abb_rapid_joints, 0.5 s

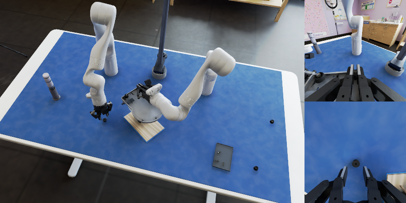R joints 29 35 23 114 -23 35 58, 456 -234 63, 1 0 -100, -76 65 0, 38. L joints 1 49 -26 101 -51 73 141, 318 -40 223, -61 -73 -31, -77 64 0, 7. Camera 1166 220 1309, -57 -13 -81, -24 97 2
T_ROB_R: MoveAbsJ [29.5,35.0,22.7,113.8,-22.7,35.2,58.2], vmax, fine, tool0;
T_ROB_R: g_MoveTo 38.5;
T_ROB_L: MoveAbsJ [1.3,48.9,-25.8,101.1,-51.0,72.5,140.7], vmax, fine, tool0;
T_ROB_L: g_MoveTo 6.5;

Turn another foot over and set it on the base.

T_ROB_R: MoveAbsJ [28.0,37.8,20.4,114.7,-24.4,31.4,59.4], vmax, fine, tool0;
T_ROB_L: MoveAbsJ [1.4,48.9,-25.8,101.2,-51.0,72.4,140.7], vmax, fine, tool0;
